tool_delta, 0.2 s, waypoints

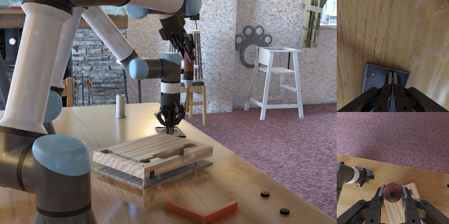R 66 182 1672, 41 88 23, 49 0 -87, 33. L 13 497 1874, -1 100 -1, -90 -1 -44, 1. Camera 525, 0 22 98, 100 -2 0

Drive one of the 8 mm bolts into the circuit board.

R500500498500500500490 L500500493500500500499
